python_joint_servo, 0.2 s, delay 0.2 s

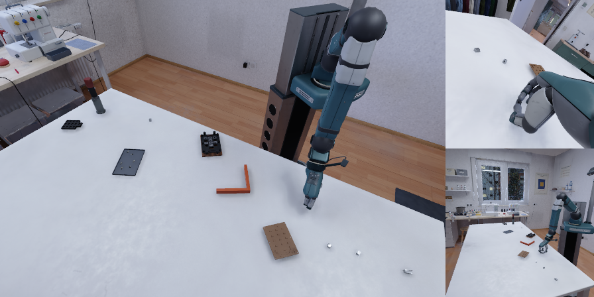R joints 43 48 125 -31 18, 429 -309 16, 16 10 -98, 54 -84 0, 4, tips 18 33 107, 18 59 108, 6 43 69. Torso joints 641. Base. Camera 709 -822 780, -63 31 -71, 43 90 2
arm.servo_j([0.749, 0.831, 2.186, -0.546, 0.315])
arm.gripper.move(0.004)
arm.move_thumb(0.018, 0.033, 0.107)
arm.move_index(0.018, 0.059, 0.108)
arm.move_middle(0.006, 0.043, 0.069)
torso.move(0.641)
base.move(0.000, 0.000, 0.000)

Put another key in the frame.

arm.servo_j([0.807, 0.716, 2.170, -0.314, 0.084])
arm.gripper.move(0.001)
arm.move_thumb(0.017, 0.034, 0.105)
arm.move_index(0.018, 0.056, 0.107)
